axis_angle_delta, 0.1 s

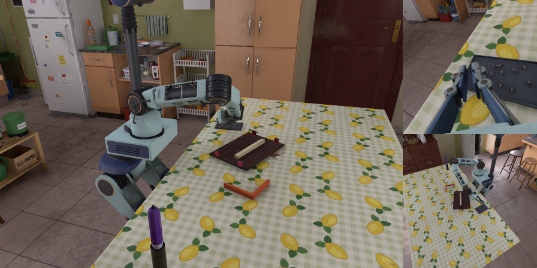R 238 430 51, -48 72 -50, 83 55 0, 10. Base. Camera 677 -1083 726, -31 85 -43, 94 33 -3

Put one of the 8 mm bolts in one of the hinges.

position: 0.0 0.0 -0.2; rotation: -0.94 0.29 0.16 0.1
base: 0.0 0.0 0.0
